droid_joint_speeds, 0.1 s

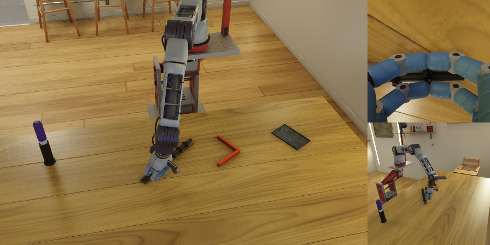R joints 21 77 59 -16 54 42, 825 -295 31, -21 -16 -96, 61 -79 0, 0, tips 18 -6 129, 18 4 129, -18 7 130, -18 -7 130. Torso joints 531. Base. Camera 1802 -410 1125, -74 17 -64, 22 98 1

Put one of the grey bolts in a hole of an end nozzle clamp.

[0.00, -0.01, 0.05, -0.01, -0.04, 0.01, 1.00, 0.000, 0.038, -0.026, 0.000, -0.054, -0.045, 0.000, -0.040, -0.041, 0.000, 0.041, -0.041, 0.000, 0.000, 0.000, 0.00]
